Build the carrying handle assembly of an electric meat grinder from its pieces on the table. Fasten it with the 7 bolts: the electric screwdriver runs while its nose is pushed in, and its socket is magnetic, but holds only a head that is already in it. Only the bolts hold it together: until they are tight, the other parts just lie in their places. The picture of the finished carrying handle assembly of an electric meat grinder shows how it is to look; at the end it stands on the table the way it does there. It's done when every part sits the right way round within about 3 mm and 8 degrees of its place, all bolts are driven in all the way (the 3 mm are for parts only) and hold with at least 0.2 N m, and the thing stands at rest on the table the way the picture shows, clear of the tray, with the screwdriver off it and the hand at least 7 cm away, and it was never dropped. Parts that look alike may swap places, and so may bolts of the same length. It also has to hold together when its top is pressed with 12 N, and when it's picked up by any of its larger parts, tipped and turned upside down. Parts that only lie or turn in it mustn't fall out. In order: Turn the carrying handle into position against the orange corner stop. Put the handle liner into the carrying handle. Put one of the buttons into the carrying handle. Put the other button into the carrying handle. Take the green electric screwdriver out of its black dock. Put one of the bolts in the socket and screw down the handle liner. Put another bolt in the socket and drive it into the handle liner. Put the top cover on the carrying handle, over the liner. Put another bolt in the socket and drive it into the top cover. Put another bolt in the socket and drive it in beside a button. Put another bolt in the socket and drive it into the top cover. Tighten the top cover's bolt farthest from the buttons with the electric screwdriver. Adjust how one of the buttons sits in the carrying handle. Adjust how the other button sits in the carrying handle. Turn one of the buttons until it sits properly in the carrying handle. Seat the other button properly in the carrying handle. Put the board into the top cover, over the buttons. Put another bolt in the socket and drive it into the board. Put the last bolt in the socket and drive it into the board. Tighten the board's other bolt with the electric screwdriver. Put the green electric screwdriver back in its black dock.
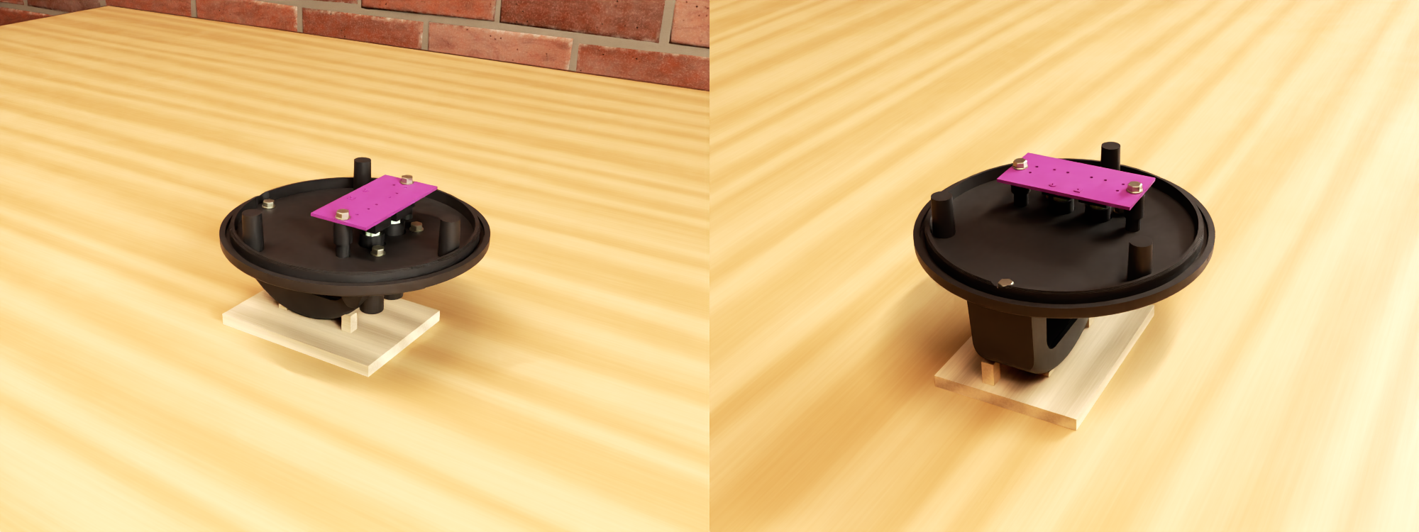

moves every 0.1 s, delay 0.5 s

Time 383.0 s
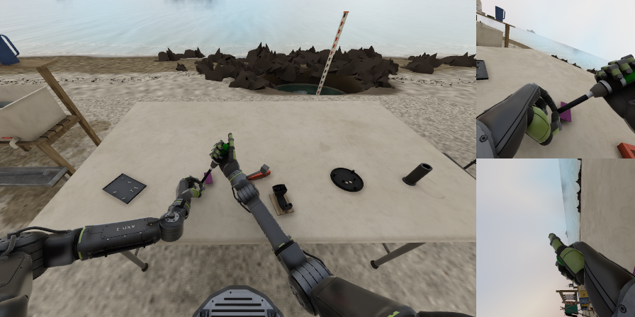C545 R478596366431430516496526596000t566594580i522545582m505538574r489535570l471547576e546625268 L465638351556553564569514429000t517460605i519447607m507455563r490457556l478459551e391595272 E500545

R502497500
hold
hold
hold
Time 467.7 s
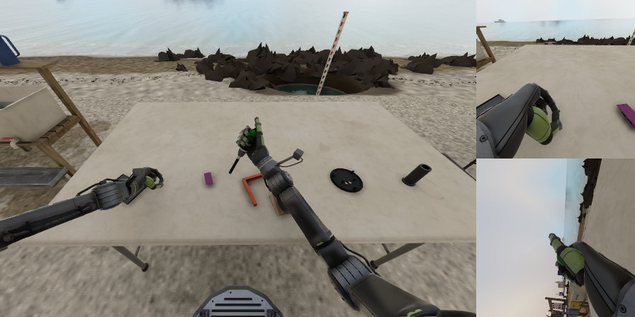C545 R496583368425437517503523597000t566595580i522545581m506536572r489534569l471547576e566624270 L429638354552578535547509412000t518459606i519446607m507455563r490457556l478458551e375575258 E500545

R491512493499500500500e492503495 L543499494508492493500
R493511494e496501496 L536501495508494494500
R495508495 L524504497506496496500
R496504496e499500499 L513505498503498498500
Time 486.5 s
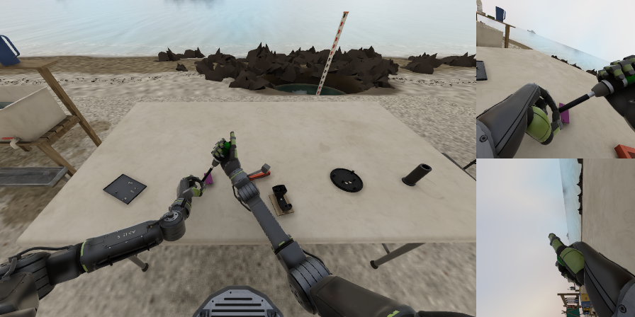C545 R479595367432429517498525597000t566594580i522545581m506536572r489534569l471547576e546625268 L466638351556552565569514429000t520459606i519446607m507455563r490457556l478458551e393603264 E500545

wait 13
Lt499495497
hold
hold
hold
hold
hold
hold
hold
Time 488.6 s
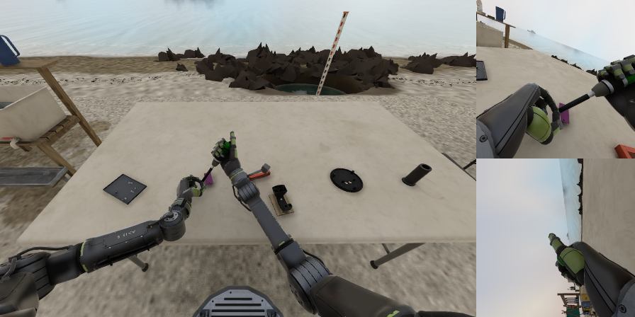C545 R479595367432429517498525597000t566594580i522545581m506536572r489534569l471547576e545625268 L466638351556552565569514429000t519459606i519446607m507455563r490457556l478458551e393603264 E500545

Lt500497498i501503498
Lt500499500i500501500
Lt500502500i500498500
Lt500504500i499496500
Lt500509500i499491500m500501502r500501502l500501501
R501499499499500500500 Lt499508500m500501506r500502504l500502504
Lt499505501r500504505l500501503
Lm500500506r500502506l501501505
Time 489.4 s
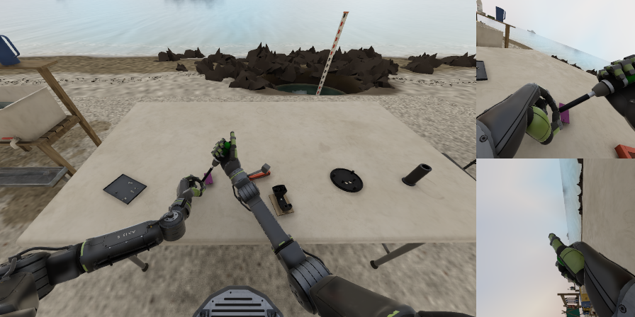C545 R479595367432429517498525597000t566594580i522545581m506536572r489534569l471547576e546625268 L465638351555552565569514429000t519459606i519446607m507455563r490457556l478458551e393603264 E500545

Lt499501500i499500500m499500506r500500504
Lr500499503l500500503
Lm500500503r500500502l500500502
Lr500500502l500500502
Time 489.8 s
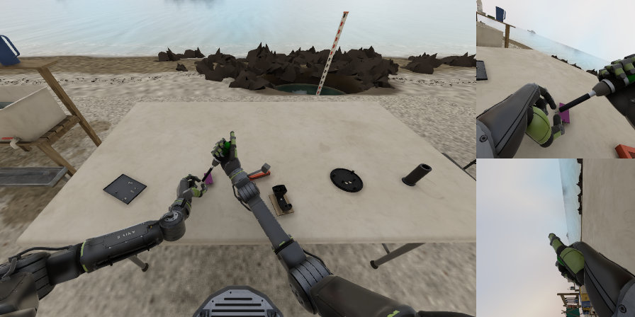C545 R479595367432429517498526597000t566594580i522545581m506536572r489534569l471547576e546625268 L465638351556552565569514429006t519468606i518437607m507456567r490459559l478460554e393603264 E500545

Lm500500501r500500502
hold
Ll500501501
hold
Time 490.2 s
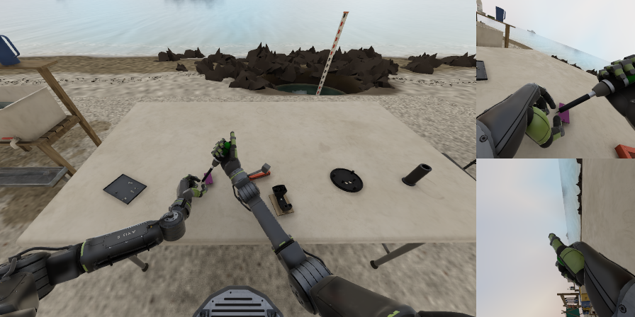C545 R479595367432429518498526597000t566594580i522545581m506536572r489534569l471547576e546625268 L465638351556552565569514429007t518469606i518437608m506457573r490460565l478460558e393603264 E500545

hold
hold
hold
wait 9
R501497500
